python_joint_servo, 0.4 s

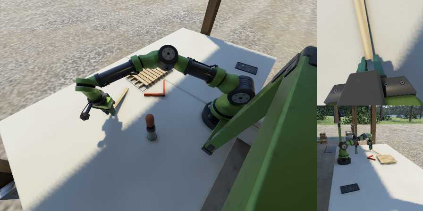R joints -20 73 63 54 -98 102 95, 434 372 798, 7 -12 -99, -86 -50 0, 22. Camera 29 445 1297, 40 -44 -80, -74 -67 0
arm.servo_j([-0.342, 1.275, 1.103, 0.937, -1.708, 1.784, 1.666])
arm.gripper.move(0.022)

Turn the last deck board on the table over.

arm.servo_j([-0.253, 1.332, 1.178, 1.002, -1.652, 1.659, 1.713])
arm.gripper.move(0.000)
